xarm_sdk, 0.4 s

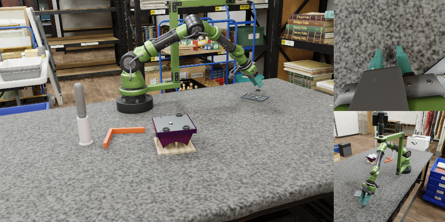R 19 652 39, 0 61 -79, 100 0 0, 32. Camera 1345 -289 467, -89 29 -34, 33 94 -4
arm.set_servo_cartesian([19.4, 651.6, 39.3, 179.9, -37.6, 89.8])
arm.set_gripper_position(285)

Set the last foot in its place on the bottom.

arm.set_servo_cartesian([18.9, 654.8, 20.3, 179.9, -37.6, 89.9])
